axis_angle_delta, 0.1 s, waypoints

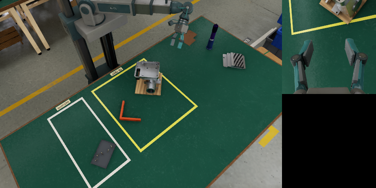R 610 267 218, 27 -60 -75, -93 5 -37, 62. Base. Camera 1283 -489 1185, -45 31 -84, 62 78 -5

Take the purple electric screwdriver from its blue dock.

position: -1.2 9.9 1.5; rotation: -0.76 -0.10 0.64 20.2
base: 0.0 0.0 0.0
